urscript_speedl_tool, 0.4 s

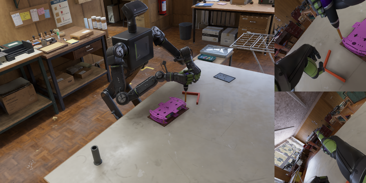R 304 732 1386, 94 -3 34, 34 -3 -94, 0, tips 66 95 80, 22 47 77, 5 45 77, -12 43 76, -29 45 76. L 319 865 1502, 0 100 0, -50 0 87, 4, tips 18 -33 106, 18 -61 107, 7 -43 74, -10 -40 66, -22 -40 59. Base. Camera 1759, -5 52 85, 100 9 0

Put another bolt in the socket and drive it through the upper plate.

speedl(in_tool([0.000, 0.007, -0.004, 0.00, 0.00, 0.00]), a=5) # right
rq_move(255) # right
set_thumb([0.000, 0.000, 0.000]) # right
set_index([0.000, 0.000, 0.000]) # right
set_middle([0.000, 0.000, 0.000]) # right
set_ring([0.000, 0.000, 0.000]) # right
set_little([0.000, 0.000, 0.000]) # right
speedl(in_tool([0.000, 0.000, 0.000, 0.00, 0.00, 0.00]), a=5) # left
rq_move(245) # left
set_thumb([0.000, 0.000, 0.000]) # left
set_index([0.000, 0.000, 0.000]) # left
set_middle([0.000, 0.000, 0.000]) # left
set_ring([0.000, 0.000, 0.000]) # left
set_little([0.000, 0.000, 0.000]) # left
set_base([0.000, 0.000, 0.000])
